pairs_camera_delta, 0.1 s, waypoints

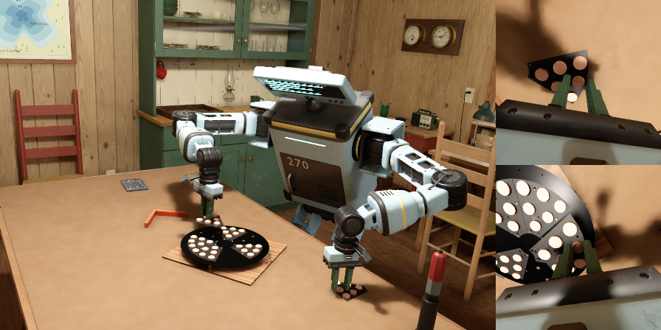R -143 173 1564, -7 96 28, -64 -26 72, 20. L 271 357 1314, -6 96 29, -97 1 -23, 28. Base. Camera 719, 6 -96 -29

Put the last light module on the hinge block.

R: position x=+0 y=+0 z=+0 grip=-20 | L: grip=-28 | base forward=+0 left=+0 turn_left=+0.0
